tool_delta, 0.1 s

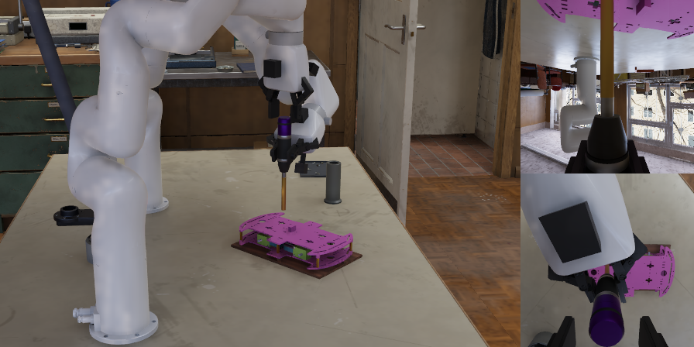R 54 395 1707, -1 100 -1, 75 0 -66, 56. L 54 493 1710, -41 26 -88, 91 0 -42, 31. Camera 709, 0 30 95, 100 0 0

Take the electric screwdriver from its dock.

R501499525500500500500 L499500500500500500489
